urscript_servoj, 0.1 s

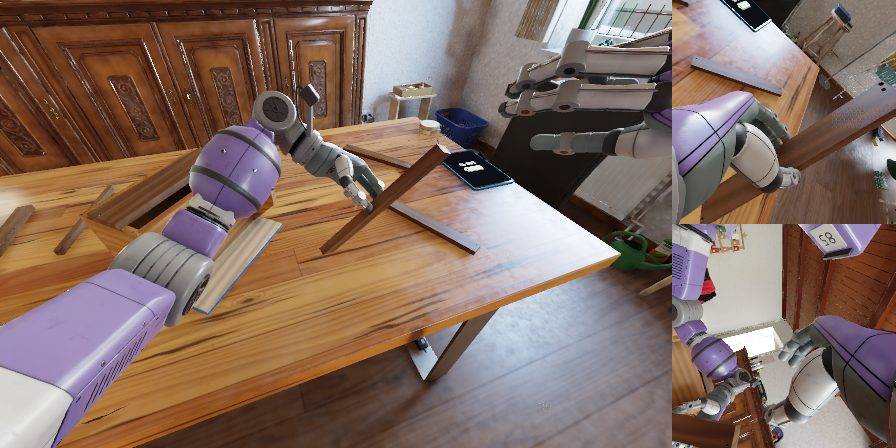R joints 63 48 -2 120 122 -57 -72, 453 -120 420, 58 70 -42, -38 68 62, 61, tips 15 9 124, 24 85 126, 6 85 125, -10 40 66. L joints 84 16 -24 69 85 -97 35, 547 18 230, -67 -63 -41, -74 50 44, 30, tips 15 -24 124, 23 -69 126, 6 -69 125, -10 -43 56. Torso joints 392. Base. Head 11 43. Camera 181 15 517, 72 14 -68, 18 -98 0
servoj([1.1049, 0.8455, -0.0315, 2.1001, 2.1332, -0.9980, -1.2600]) # right
rq_move(94) # right
set_thumb([0.015, 0.009, 0.124]) # right
set_index([0.024, 0.085, 0.126]) # right
set_middle([0.006, 0.085, 0.125]) # right
set_ring([-0.010, 0.040, 0.066]) # right
servoj([1.4618, 0.2765, -0.4180, 1.2101, 1.4748, -1.6892, 0.6135]) # left
rq_move(175) # left
set_thumb([0.015, -0.024, 0.124]) # left
set_index([0.023, -0.069, 0.126]) # left
set_middle([0.006, -0.069, 0.125]) # left
set_ring([-0.010, -0.043, 0.056]) # left
set_torso([0.392])
set_base([0.000, 0.000, 0.0000])
set_head([0.1855, 0.7462])

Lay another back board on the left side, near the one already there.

servoj([1.1197, 0.7913, -0.0586, 2.0994, 2.1407, -1.0409, -1.3419]) # right
rq_move(93) # right
set_index([0.024, 0.084, 0.126]) # right
servoj([1.3857, 0.2600, -0.3482, 1.3154, 1.5769, -1.7036, 0.8237]) # left
rq_move(214) # left
set_thumb([0.019, -0.061, 0.109]) # left
set_index([0.021, -0.048, 0.119]) # left
set_middle([0.006, -0.052, 0.118]) # left
set_head([0.1828, 0.7470])
